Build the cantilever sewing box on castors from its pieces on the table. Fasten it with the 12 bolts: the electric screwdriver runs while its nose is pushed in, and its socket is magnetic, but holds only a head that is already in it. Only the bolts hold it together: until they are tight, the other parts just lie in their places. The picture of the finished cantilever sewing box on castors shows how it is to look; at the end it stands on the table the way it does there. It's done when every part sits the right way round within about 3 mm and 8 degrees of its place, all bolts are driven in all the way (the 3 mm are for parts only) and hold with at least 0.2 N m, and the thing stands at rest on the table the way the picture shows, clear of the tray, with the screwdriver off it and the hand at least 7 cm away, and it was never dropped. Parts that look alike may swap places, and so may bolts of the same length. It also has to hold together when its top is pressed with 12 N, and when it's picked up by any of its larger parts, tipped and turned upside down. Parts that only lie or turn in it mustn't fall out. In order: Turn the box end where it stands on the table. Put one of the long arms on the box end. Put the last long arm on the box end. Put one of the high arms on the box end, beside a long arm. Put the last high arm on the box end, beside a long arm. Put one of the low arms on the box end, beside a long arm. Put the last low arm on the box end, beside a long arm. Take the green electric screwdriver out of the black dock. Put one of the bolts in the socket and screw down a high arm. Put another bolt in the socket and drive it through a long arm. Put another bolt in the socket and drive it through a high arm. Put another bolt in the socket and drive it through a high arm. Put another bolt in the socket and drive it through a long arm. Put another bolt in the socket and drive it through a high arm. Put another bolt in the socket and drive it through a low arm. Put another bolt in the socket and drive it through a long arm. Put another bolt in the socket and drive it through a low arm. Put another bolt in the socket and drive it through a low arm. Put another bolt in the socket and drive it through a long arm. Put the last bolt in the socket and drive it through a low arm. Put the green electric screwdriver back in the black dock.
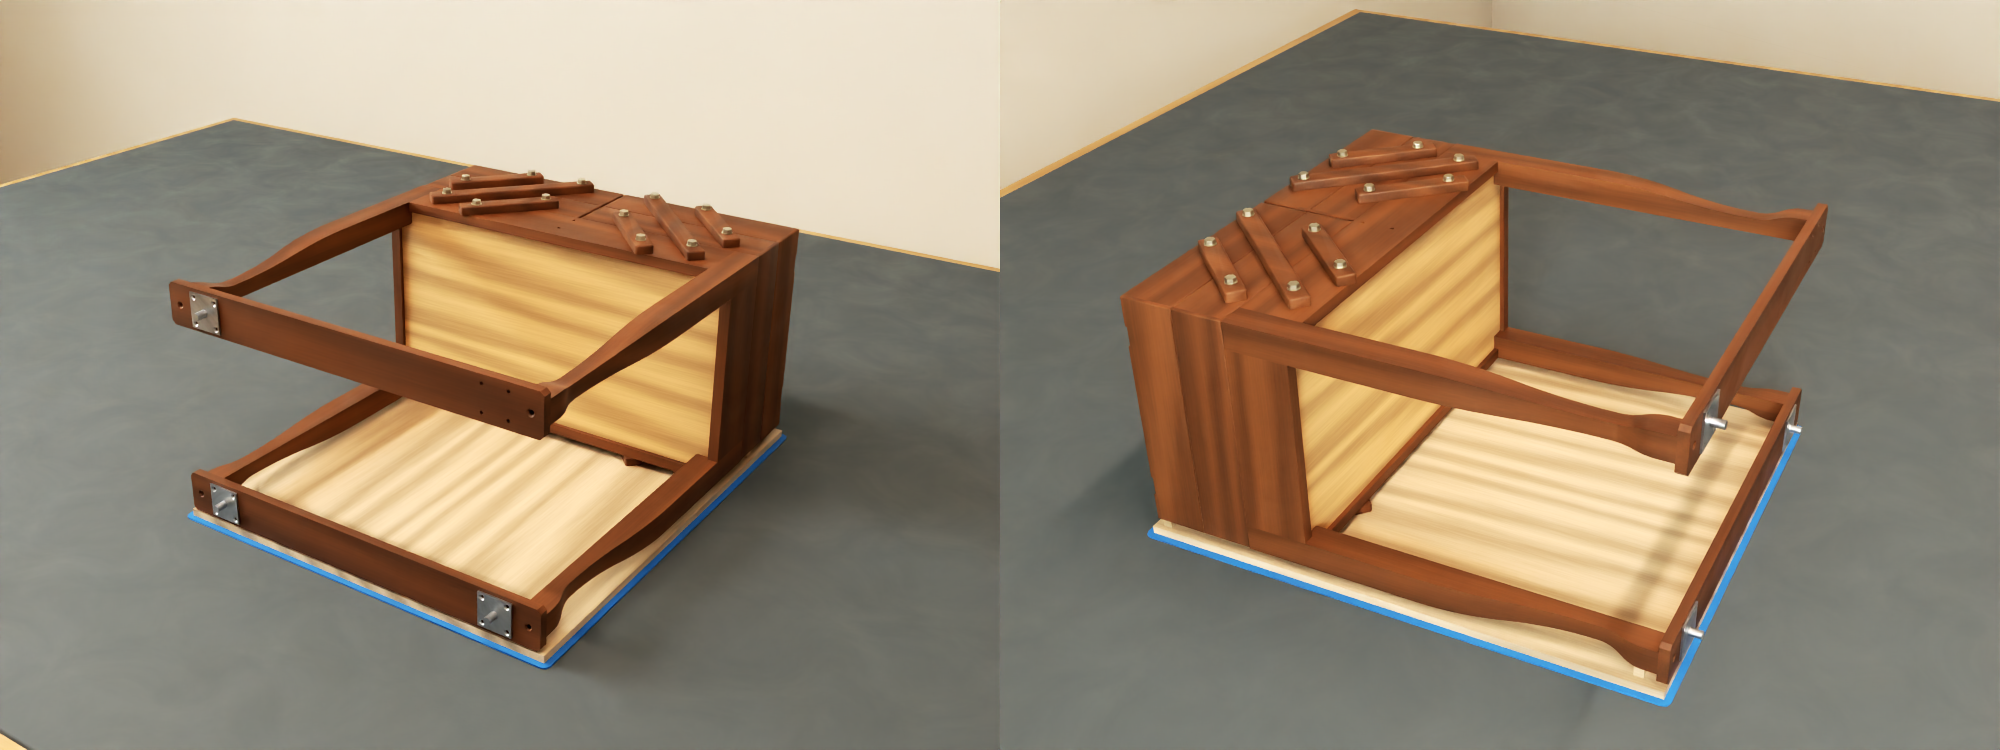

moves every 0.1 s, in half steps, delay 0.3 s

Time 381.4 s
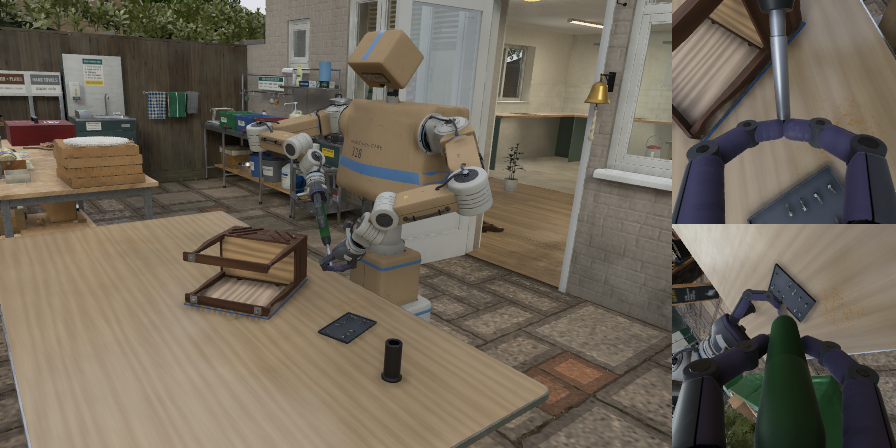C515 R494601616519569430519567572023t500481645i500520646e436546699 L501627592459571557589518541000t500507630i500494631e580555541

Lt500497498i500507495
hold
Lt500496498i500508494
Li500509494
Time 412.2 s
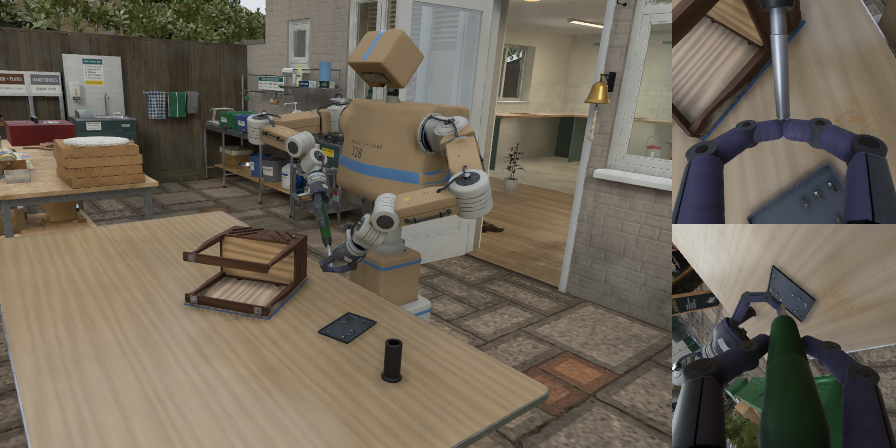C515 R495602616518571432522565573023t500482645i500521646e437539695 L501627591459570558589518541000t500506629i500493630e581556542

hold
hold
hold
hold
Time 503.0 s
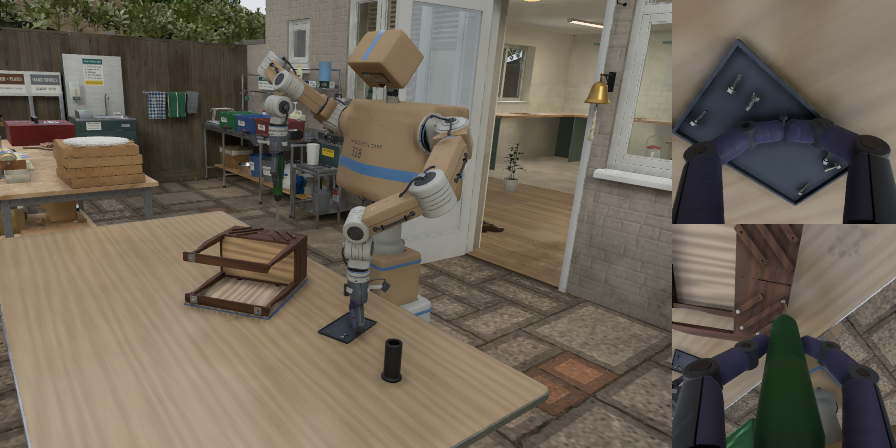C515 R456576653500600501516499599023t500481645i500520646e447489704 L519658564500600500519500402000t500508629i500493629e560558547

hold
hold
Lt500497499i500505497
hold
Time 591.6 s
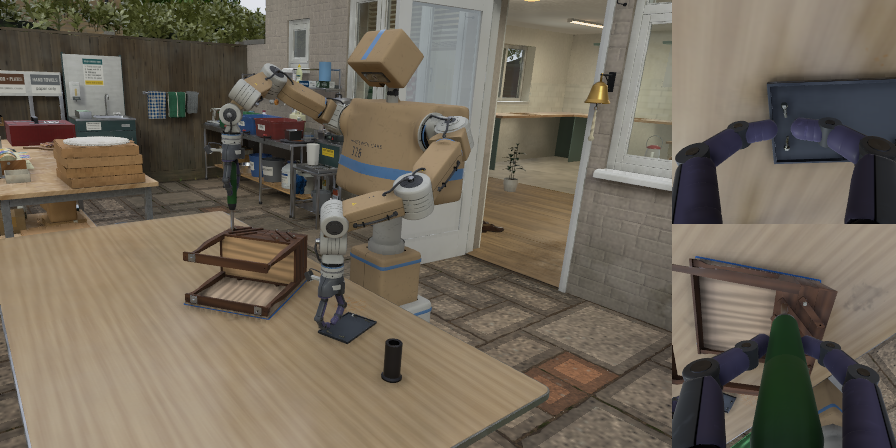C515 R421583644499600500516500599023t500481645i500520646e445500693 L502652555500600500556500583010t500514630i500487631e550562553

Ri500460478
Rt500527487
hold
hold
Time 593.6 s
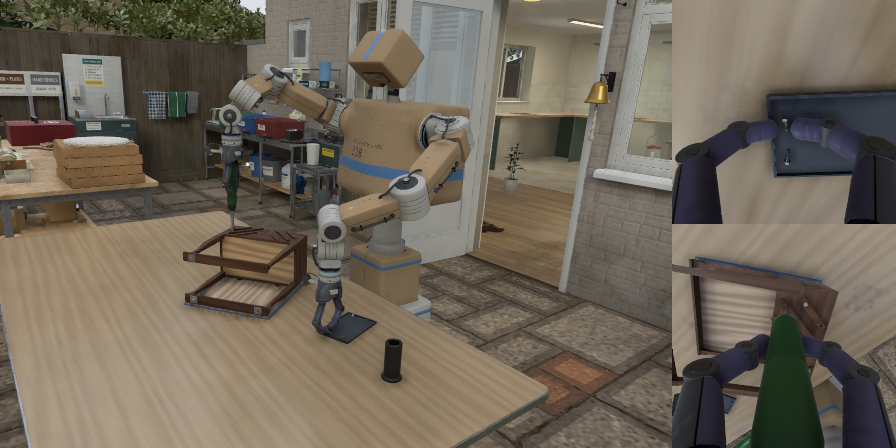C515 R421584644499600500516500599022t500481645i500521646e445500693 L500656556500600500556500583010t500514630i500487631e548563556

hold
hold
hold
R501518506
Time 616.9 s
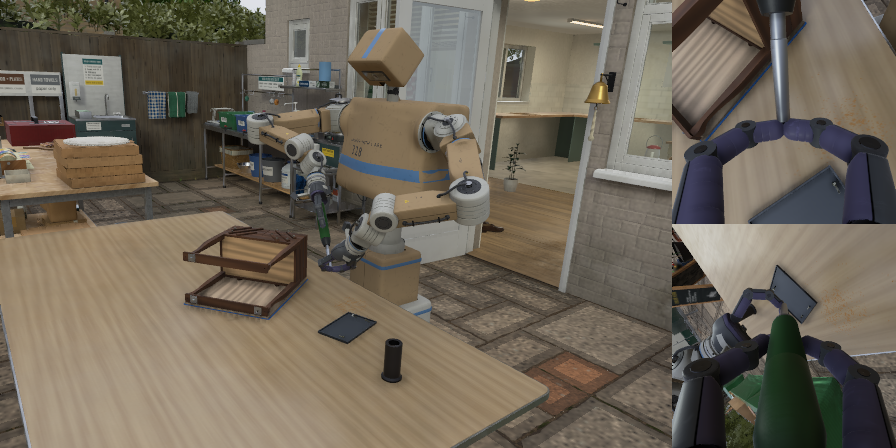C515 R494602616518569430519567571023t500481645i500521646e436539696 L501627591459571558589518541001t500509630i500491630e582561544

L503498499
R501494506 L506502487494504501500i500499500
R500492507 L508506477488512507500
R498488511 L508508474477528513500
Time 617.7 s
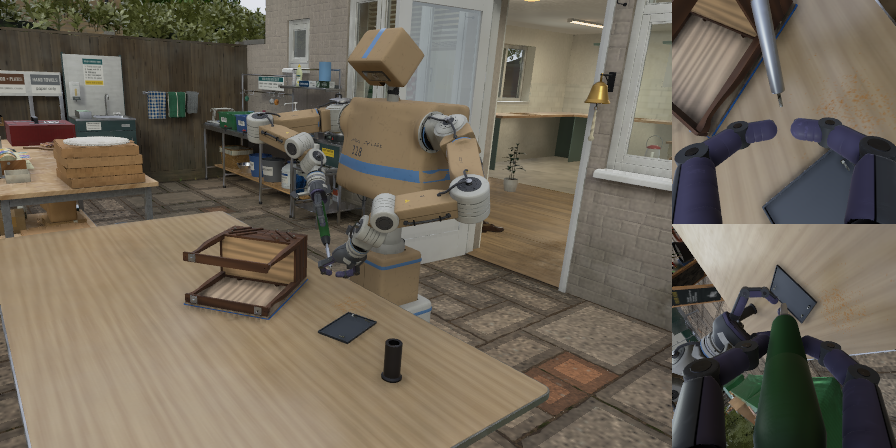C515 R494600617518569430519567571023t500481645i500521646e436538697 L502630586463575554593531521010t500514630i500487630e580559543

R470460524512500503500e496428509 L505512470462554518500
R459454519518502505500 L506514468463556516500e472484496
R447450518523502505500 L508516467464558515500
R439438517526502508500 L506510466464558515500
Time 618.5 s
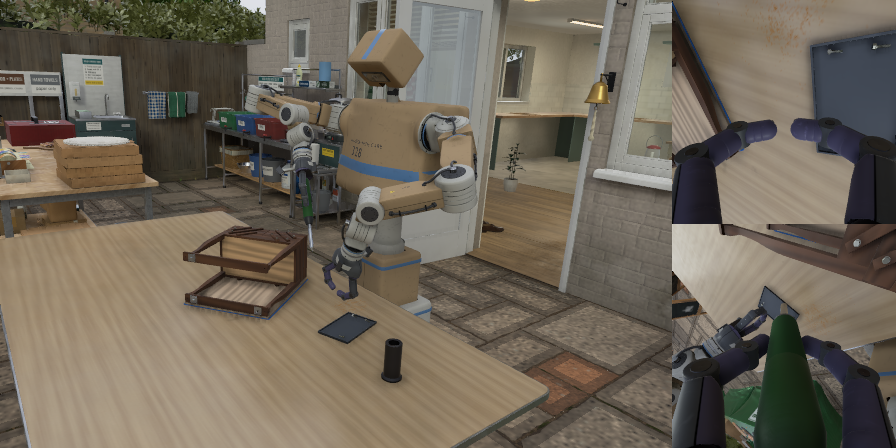C515 R478584626513584447517551584023t500481645i500521646e436511704 L505637572477591534561541432010t500514630i500487630e571553542

R423474519531502511500 L510516466471564505500
R418484520531502511500 L508514467473564504500
R414486522531502508500 L508516467476564501500
R414488522531502508500 L508514467475564498500
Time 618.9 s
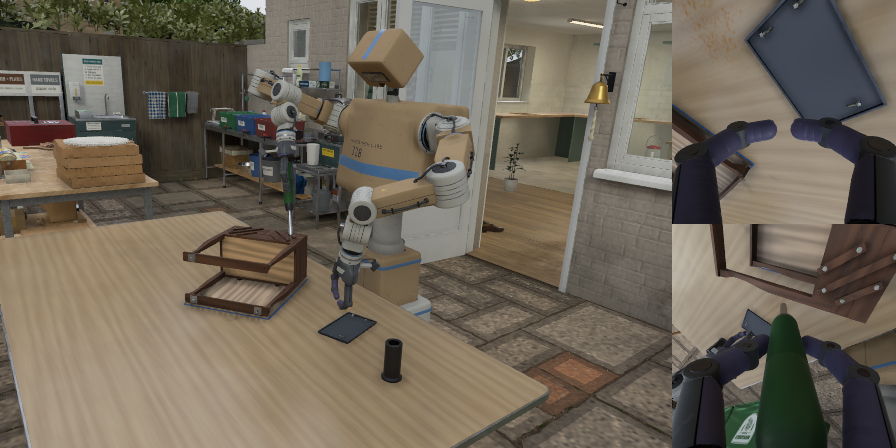C515 R462577630508594466516533593023t500481645i500521646e439501705 L507641564485596523523526406010t500514630i500487630e566551542

R415490523529502510500e536474452 L506514468476566496500e460484510
R417490525529502510500e543472445 L507512471479566496500
R421490525525502509500 L506514473480562494500
R438500522519502508500 L505518477482554495500
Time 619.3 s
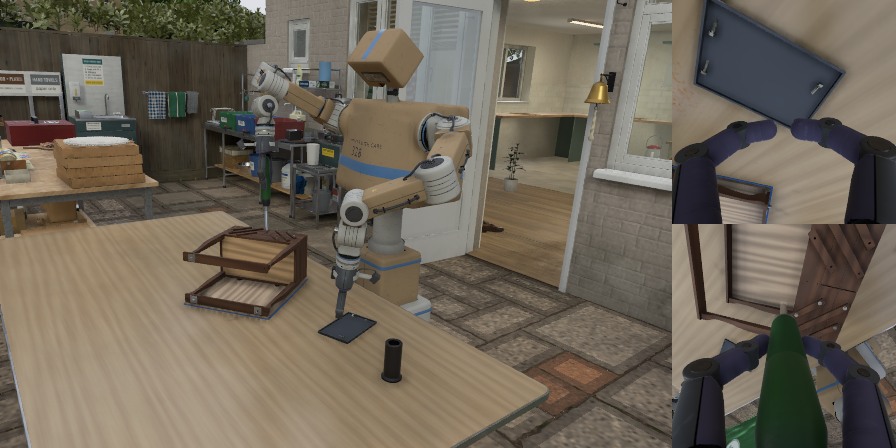C515 R447576634503599484516515598023t500481645i500521646e443498700 L508644557492599513483512402010t500514630i500487630e561549543

R456510519511502505500 L504524486486540496500
R473514516505500503500 L503524495
R485512512 L502520501497506501500
R496506509 L502510504
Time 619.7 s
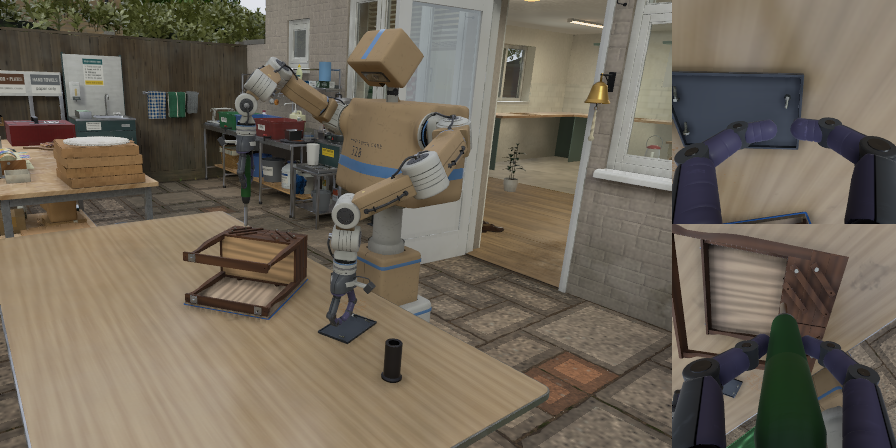C515 R431576638498600501517499599023t500481645i500521646e450495690 L509649551500600502443501418010t500514630i500487630e554548546

hold
hold
Ri500459476 L501496503
hold
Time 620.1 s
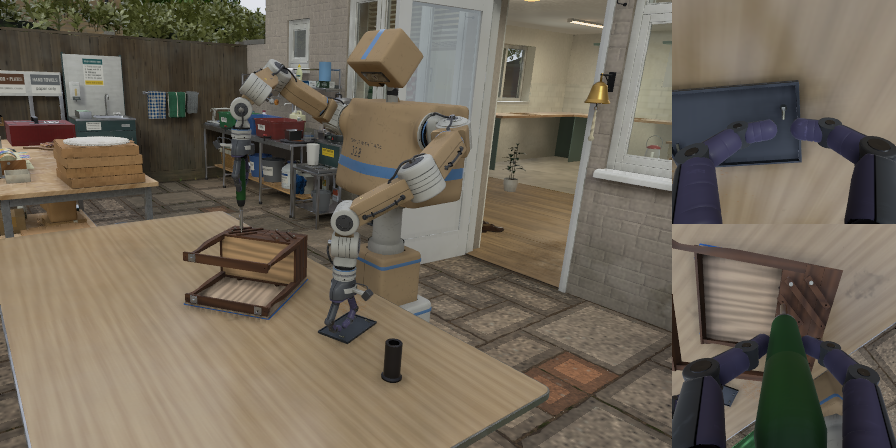C515 R429579640498600502516499599023t500481645i500521646e449496690 L509652550500600501440500420010t500514630i500487630e553549547

hold
hold
hold
R501496503
R498494503
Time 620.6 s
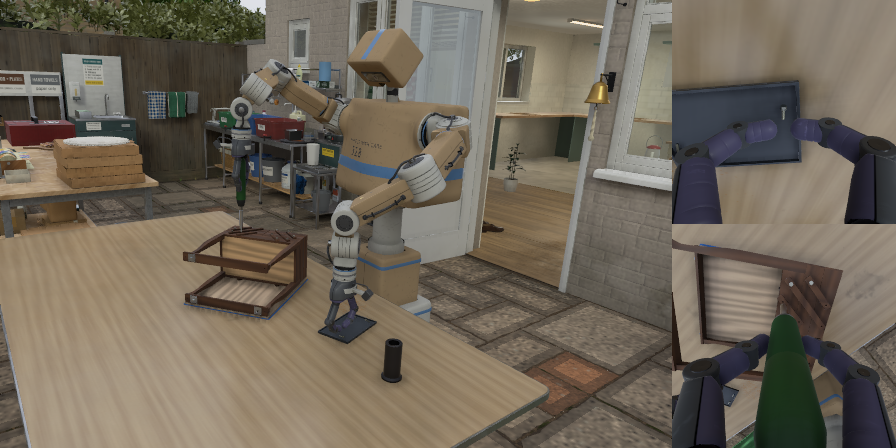C515 R429578640497600502516499599023t500481645i500521646e449496690 L509652550499600501440500420010t500514630i500487630e553549547

R497494505
R497496505
R498500503
R499502504
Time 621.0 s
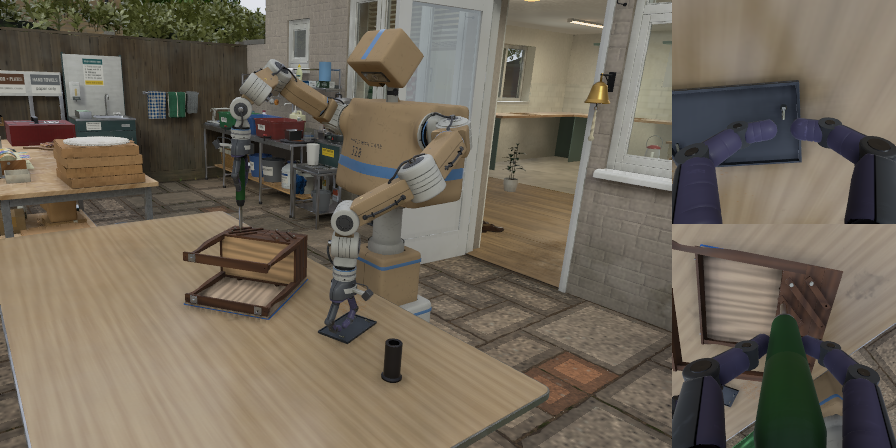C515 R428578640497600502516499599023t500481645i500521646e449496690 L509652550499600501440500420010t500514630i500487630e553549547

hold
R502500504
R503502502
R503502502
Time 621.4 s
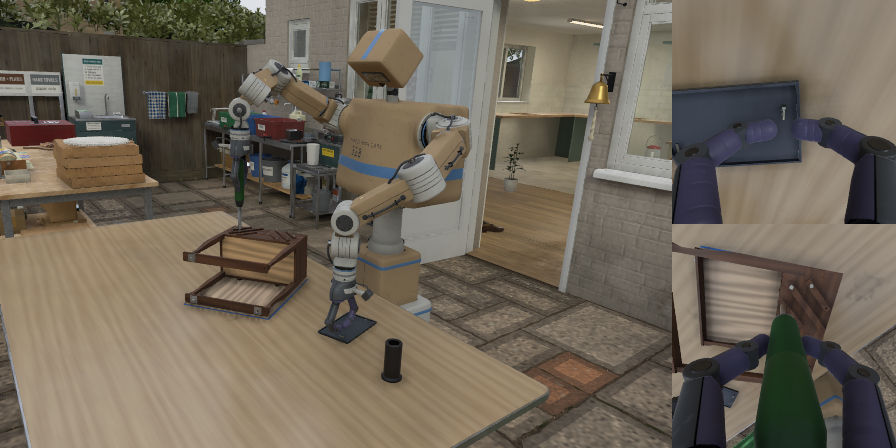C515 R427579640497600502516499599023t500481645i500521646e449497690 L509652550499600501440500420010t500514630i500487630e553549547

R503500502
R502500504
R502502504
hold
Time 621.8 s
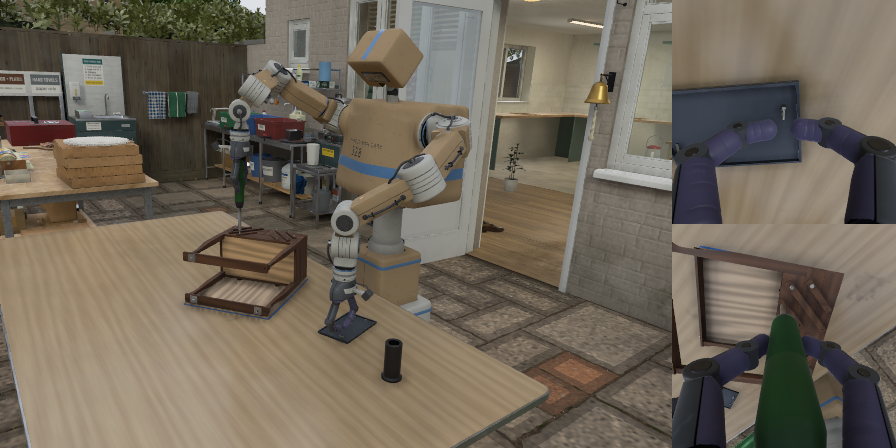C515 R428580639497600502516499599023t500481645i500521646e449497690 L509652550499600501440500420010t500514630i500487630e553549547

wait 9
R501496506
R502492504
R502492504
R502490504
R504492505
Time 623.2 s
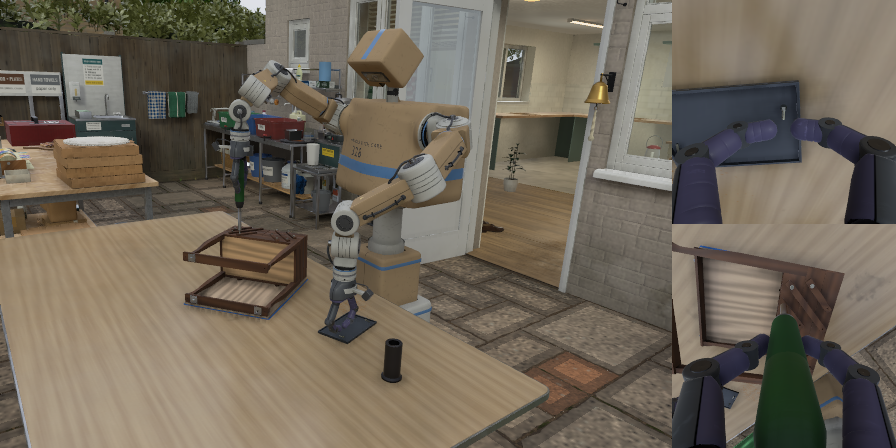C515 R428580640497600502516499599023t500481645i500521646e449497690 L509652550499600501440500420010t500514630i500487630e553549547

hold
R502498504
R501500503
R501502503
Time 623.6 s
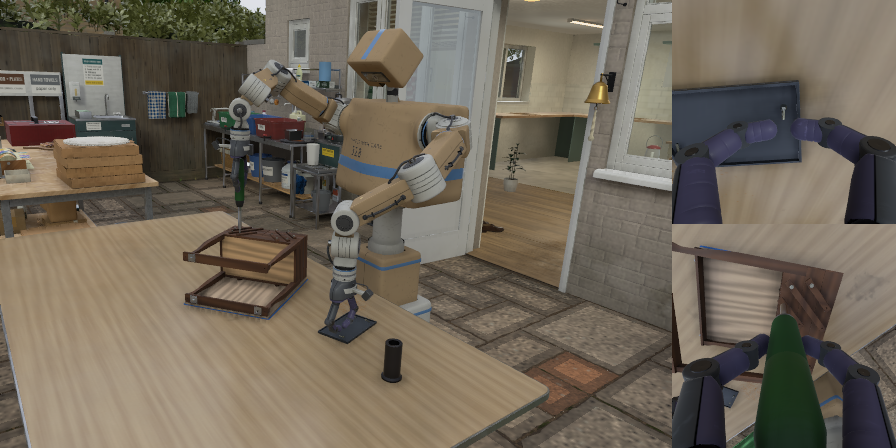C515 R428579640497600502516499599023t500481645i500521646e449497690 L509652550499600501440500420010t500514630i500487630e553549547

R502502504
R504502505
hold
R502502504
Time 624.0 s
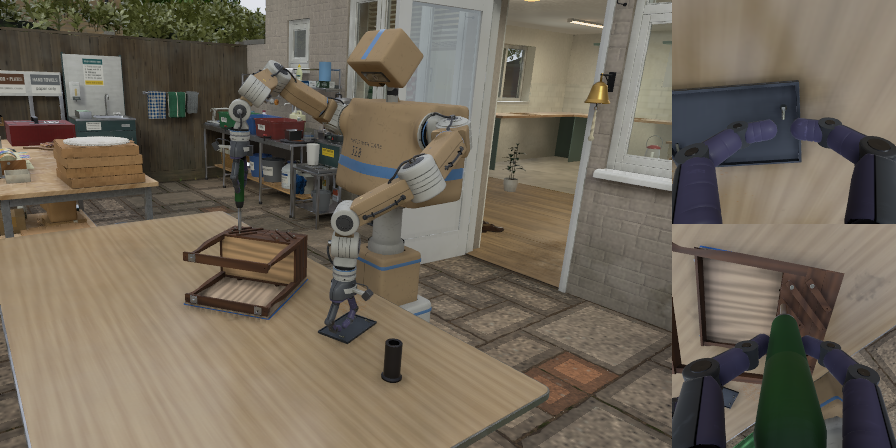C515 R428580640497600502516499599023t500481645i500521646e448497690 L509652550499600501440500420010t500514630i500487630e553549547

hold
Rt500526487
hold
hold
hold
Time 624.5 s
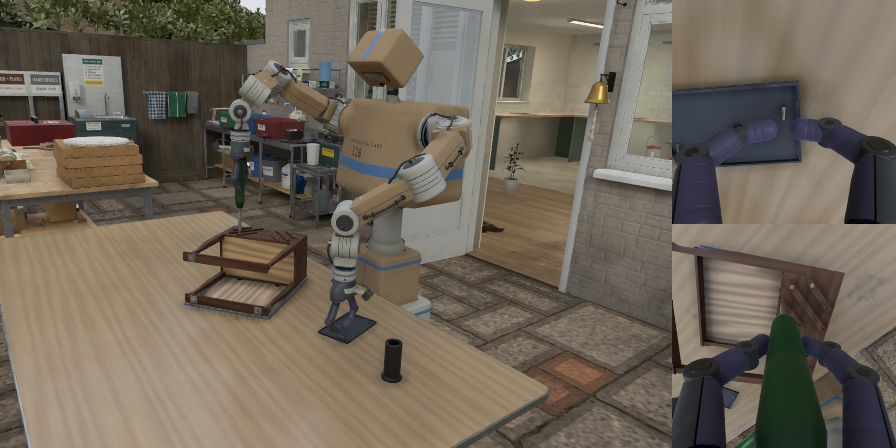C515 R428580640497600501516499599023t500481645i500521646e448497690 L509652550499600501440500420010t500514630i500487630e553549547

hold
hold
hold
hold
R502504504
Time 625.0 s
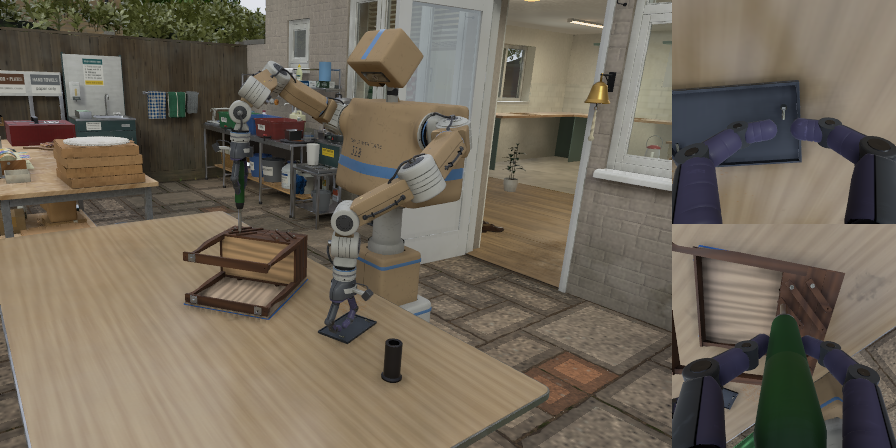C515 R428581640497600502516499599023t500481645i500520646e448498690 L509652550499600501440500420010t500514630i500487630e553549547

R502512504
R502516504
R502516504
R502514504
R499512504
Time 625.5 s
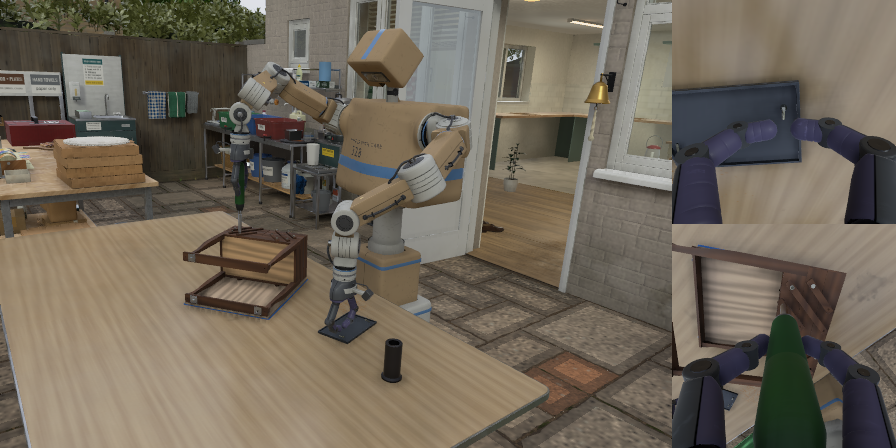C515 R428582640497600501516499599023t500481645i500520646e448499690 L509652550499600501440500420010t500514630i500487630e553549547

R499514504
R501516506
R501516506
Rt500527487i500460478
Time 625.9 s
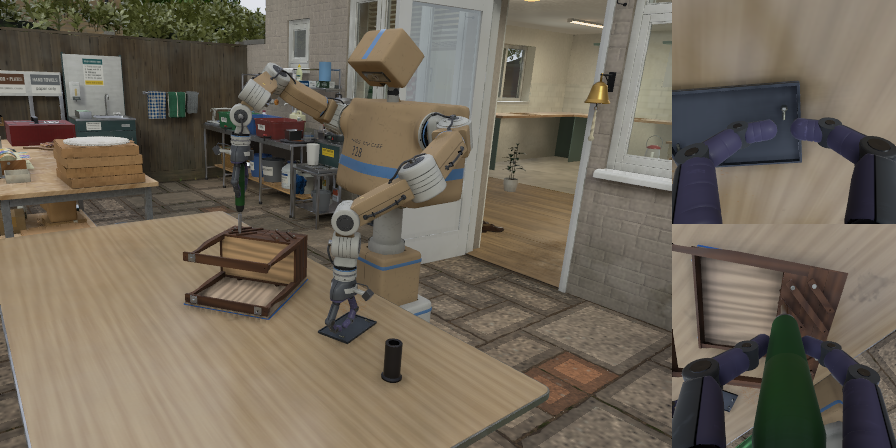C515 R428583639497600501516499599022t500482645i500521646e447499689 L509652550499600501440500420010t500514630i500487630e553549547

hold
hold
hold
R501516506
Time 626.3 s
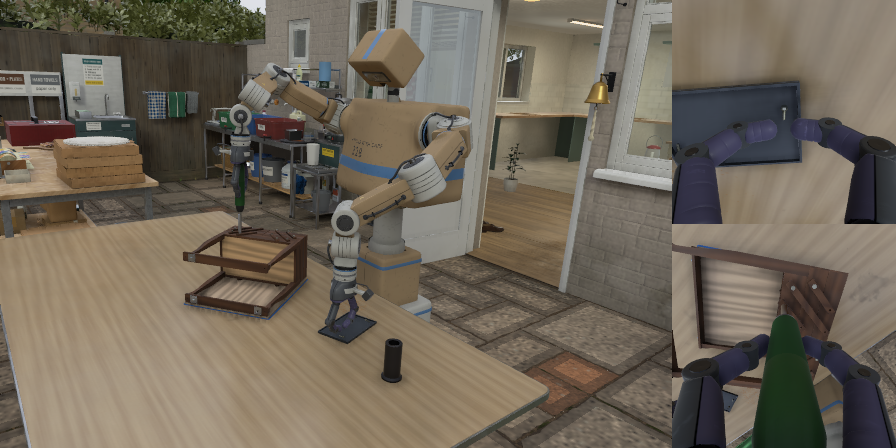C515 R428583639497600501516499599022t500482645i500521646e447499689 L509652550499600501440500420010t500514630i500487630e553550547

R501518506
hold
hold
hold
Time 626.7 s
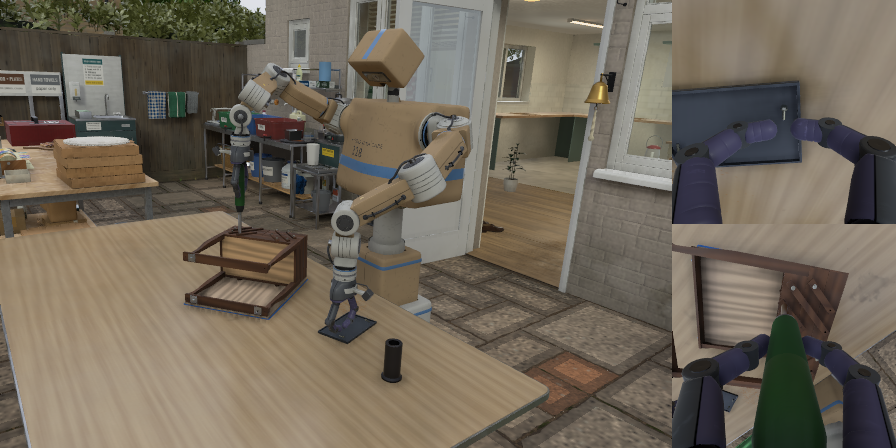C515 R428584639497600501516499599022t500482645i500521646e447499689 L509652550499600501440500420010t500514630i500487630e553549547

R501518506 L502500501
L506506499
L507510497
L506512499
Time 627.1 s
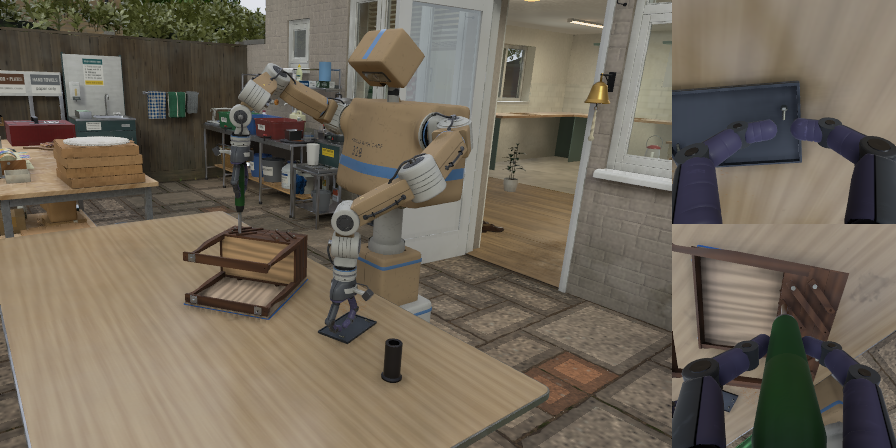C515 R428584639497600501516499599022t500482645i500521646e447500689 L509652550499600501440500420010t500514630i500487630e553550547

R501518506 L503510499
L502510501
L499506502
L499504502
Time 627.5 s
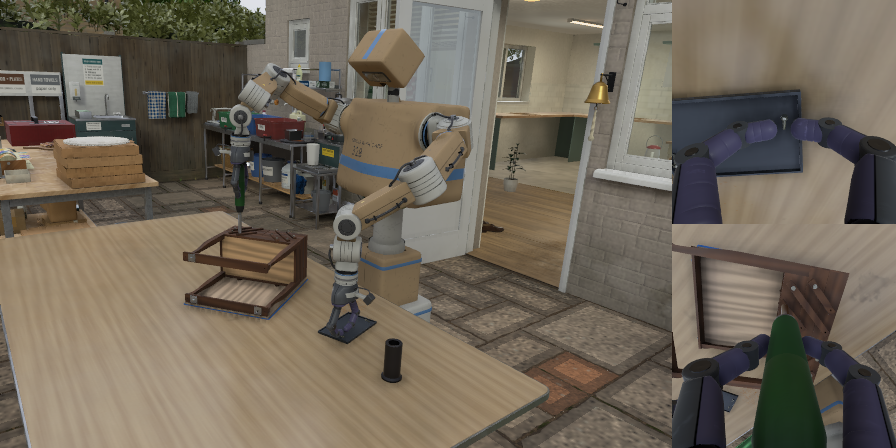C515 R428584639497600501516499599022t500482645i500521646e447500689 L510655550499600501440500420010t500514630i500487630e553551548

R501518506
hold
hold
hold
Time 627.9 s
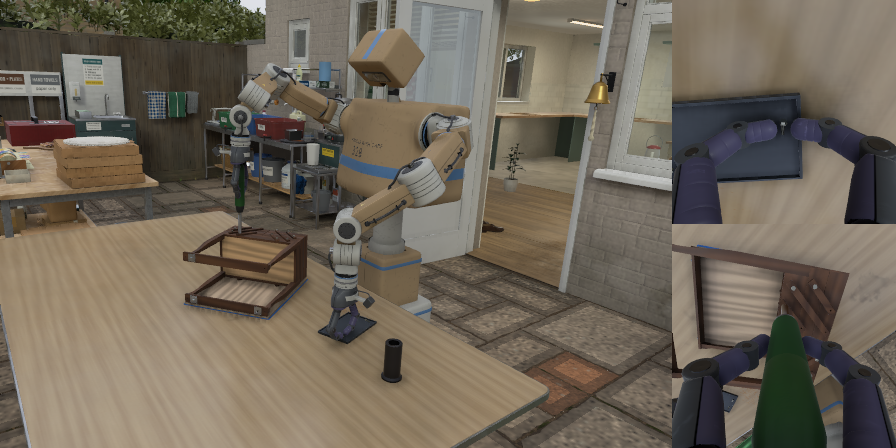C515 R428584639497600501516499599022t500482645i500521646e447500689 L510657549500600501440500420010t500514630i500487630e552552548

R501518506
hold
hold
R501518506 L502496504
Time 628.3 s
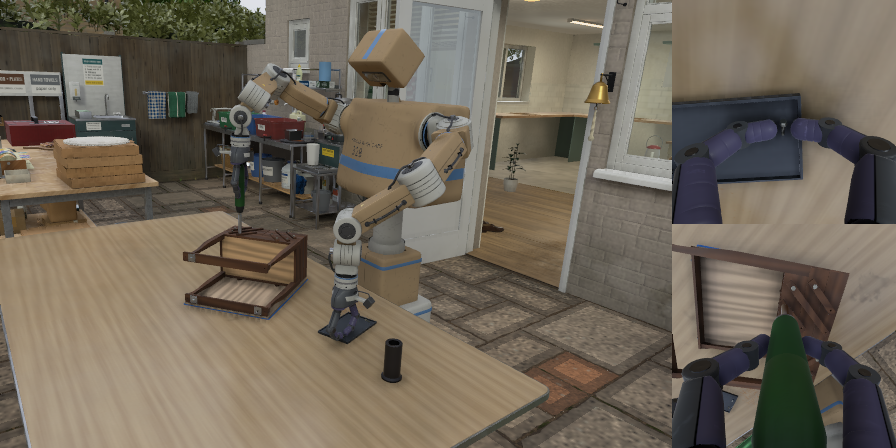C515 R428584639497600501516499599022t500482645i500521646e447500689 L510657549499600501440500420010t500514630i500487630e552552548

L504496505
L506496509
L507498512
R501518506 L508500513
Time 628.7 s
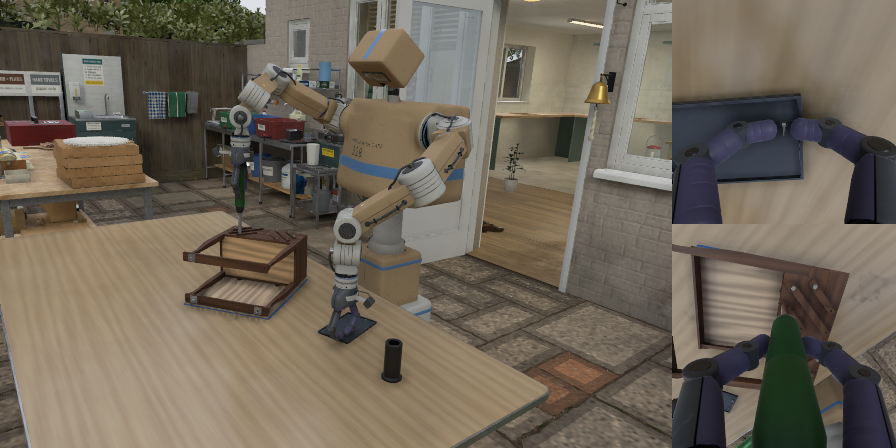C515 R428584639497600501516499599022t500482645i500521646e447500689 L511657550499600501440500420010t500514630i500487630e553552548

L508500513
L508500513
L506500513
R501518506 L505500510
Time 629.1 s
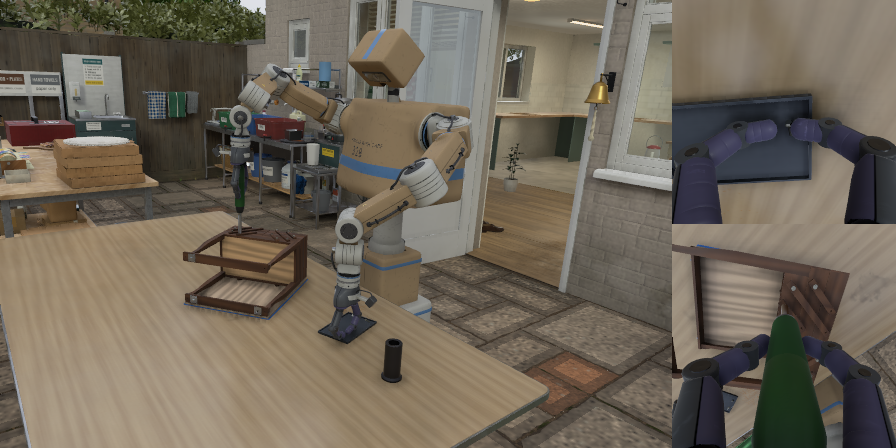C515 R428584639497600501516499599022t500482645i500521646e447500689 L512657552499600501441500420010t500514630i500487630e554552547

hold
L501494503
R501518506 L498490499
L497486501
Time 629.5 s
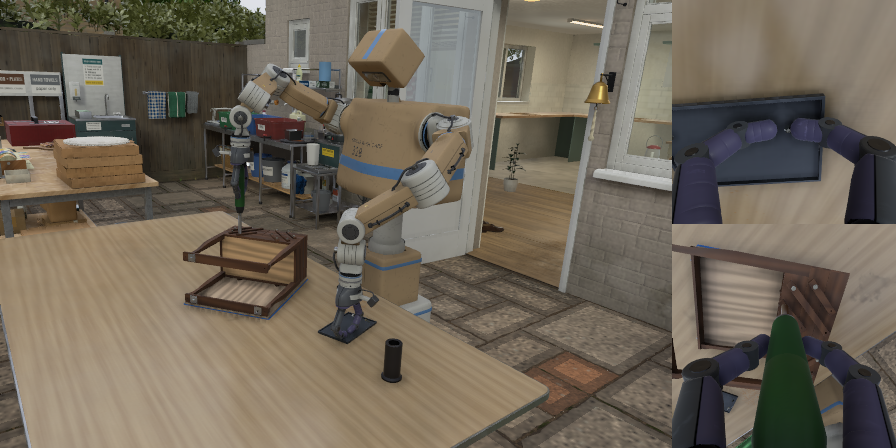C515 R428584639497600501516499599022t500482645i500521646e447500689 L513658553499600501440500420010t500514630i500487630e555553547

L499482502500496500500
L498482503500484500500
R501518506 L496486502500472500500
L495492504499468497500
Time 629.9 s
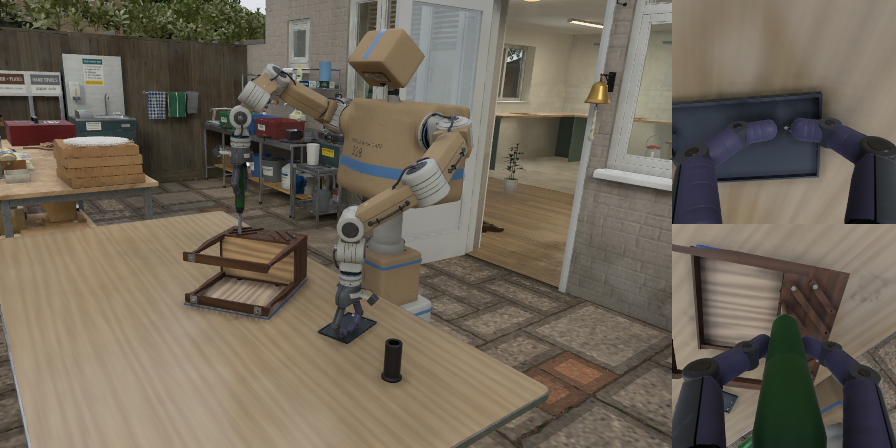C515 R428585639497600501516499599022t500482645i500521646e447500689 L513656553499600501441500419010t500514630i500487630e555552547

L495494504499466497500
R500518507 L494494506500466500500
L496494502500466500500
L496496502500466500500
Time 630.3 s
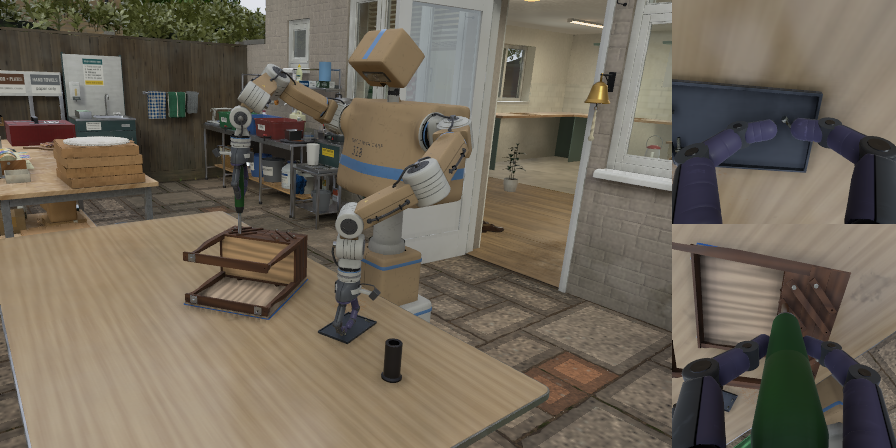C515 R428585639498600501516499599022t500482644i500521646e447500689 L512654553500600500460500408010t500514630i500487630e555552547

L495496504500466500500
L497496505500466500500
L495496504500468500500
L495494504500468500500
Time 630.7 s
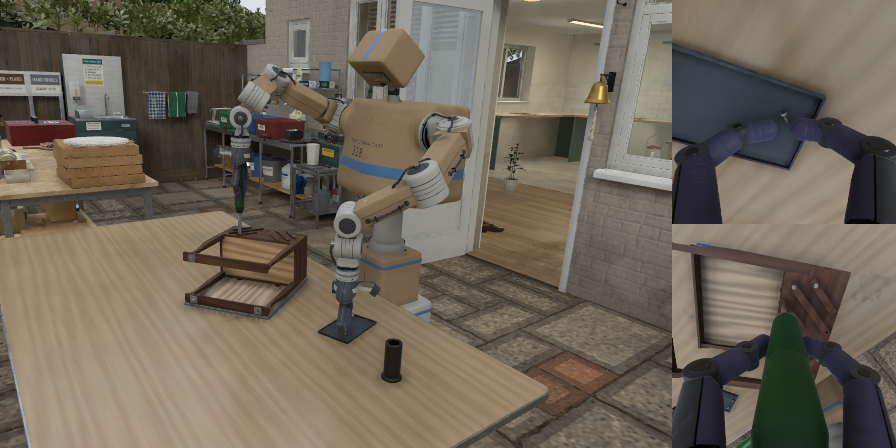C515 R428585639498600501516500599022t500482644i500521646e447500690 L511654553500600501484501401010t500514630i500487630e555553547

L495494504500468500500
L495494504500466500500
L495496504498470499500
L498496503498482499500
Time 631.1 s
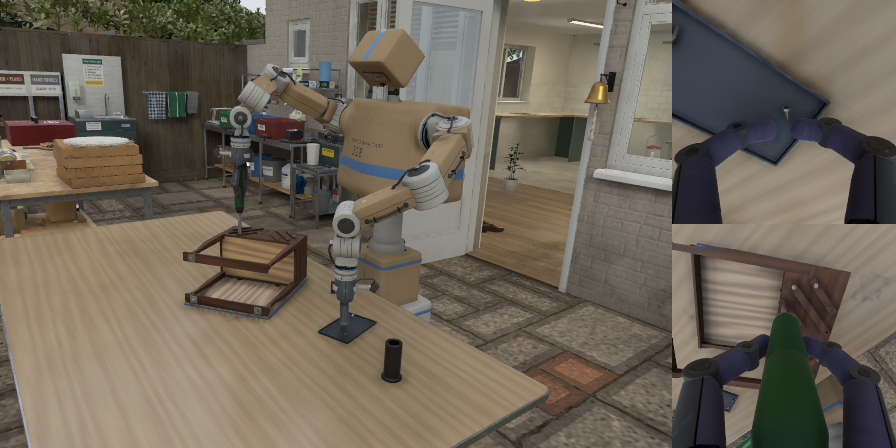C515 R428585639498600501516500599022t500482644i500521646e447500690 L510653554500600501507501400010t500514630i500487630e555554548

hold
hold
hold
hold
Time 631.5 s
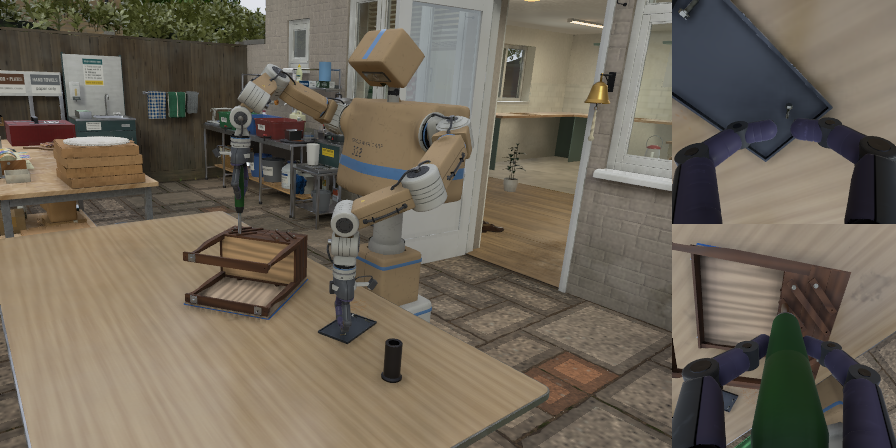C515 R428585639498600501516500599022t500482644i500521646e447500690 L509653554500600500521500402010t500514630i500487630e554555548

hold
hold
hold
L499498502500502500500
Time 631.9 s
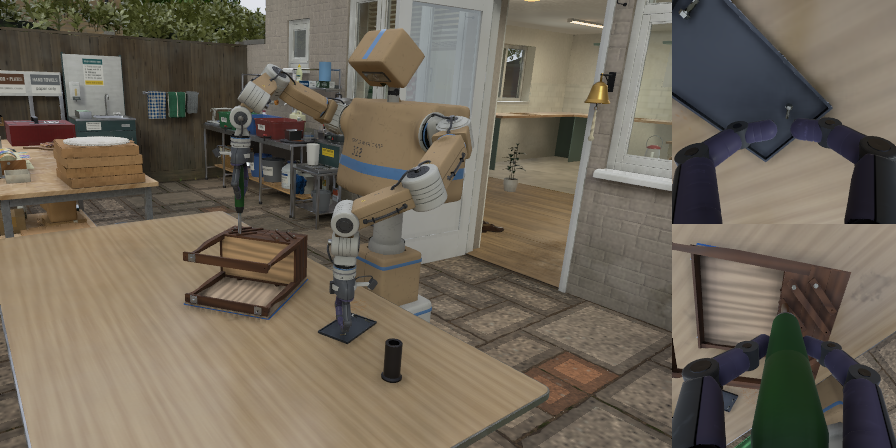C515 R428585639498600501516500599022t500482644i500521646e447500690 L509653554500600500521500402010t500514630i500487630e554555548

L500504500497512501500
L500510500497522501500
L500514500496528499500
L500512500496528499500
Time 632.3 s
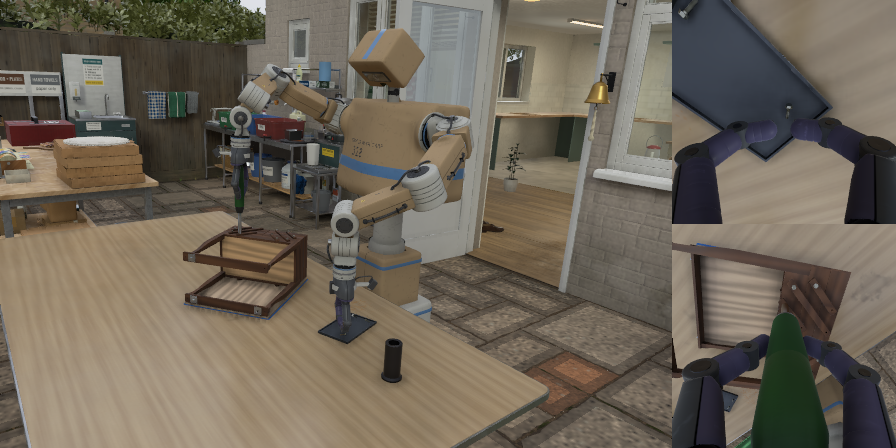C515 R428585639498600501516500599022t500482644i500521646e447500690 L509653554500600500518500402010t500514630i500487630e554555548

L503512499496520499500
L502510501
L501508503
L501504503
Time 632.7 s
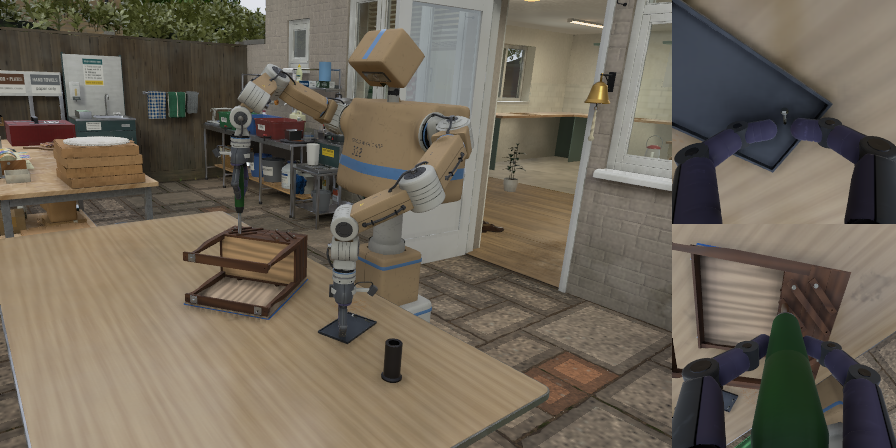C515 R428585639498600501516500599022t500482644i500521646e447500690 L510657553500600497500497400010t500514630i500487630e553556549

L501502503e494496501
hold
L499500502i500500501
hold
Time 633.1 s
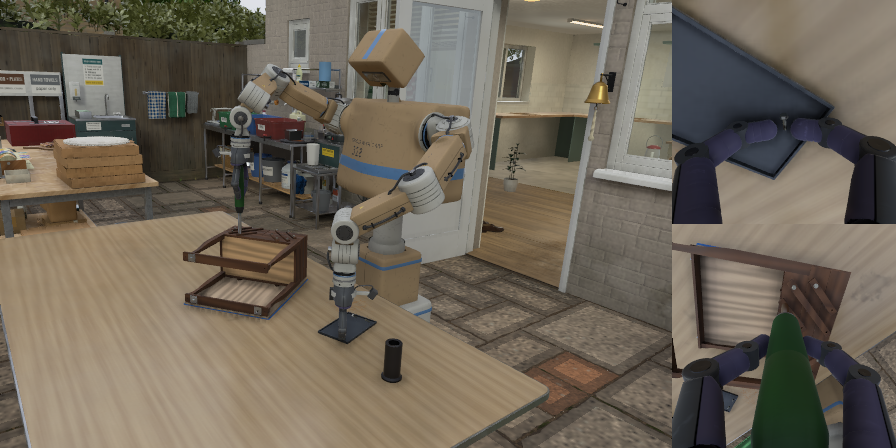C515 R428585639498600501516500599022t500482644i500521646e447500690 L510658553500600497499497400010t500514630i500487630e553557550

hold
Li500499502
Lt500501501
Lt500498501i500502502
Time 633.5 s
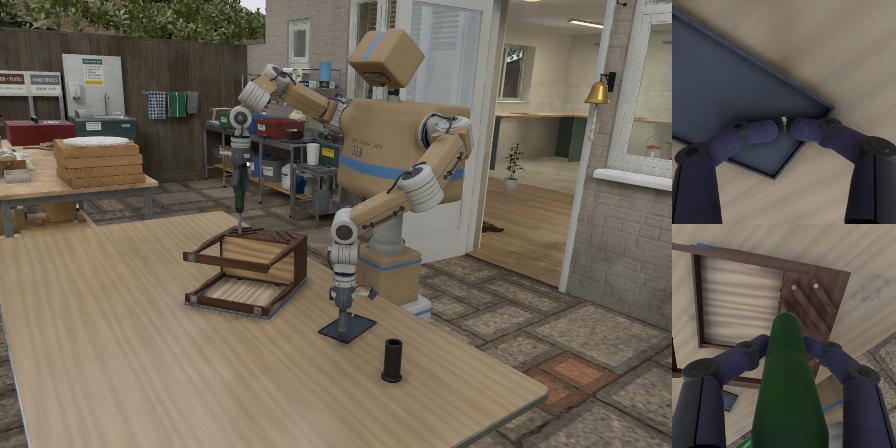C515 R428585639498600501516500599022t500482644i500521646e447500690 L510658553500600497499497400010t500514630i500487630e552556550

Lt500499500i500501500
L499502502t500496498i500505498
L501504503t500496498i500505498
hold
